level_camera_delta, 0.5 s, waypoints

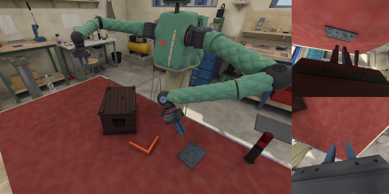R -490 392 1027, 1 100 0, -100 1 -8, 30. L 206 570 497, 46 71 -54, 76 0 65, 12. Base. Camera 1434, 1 56 83, 100 -1 0

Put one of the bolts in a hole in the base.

R500500500500500500500 L511566468500520501500
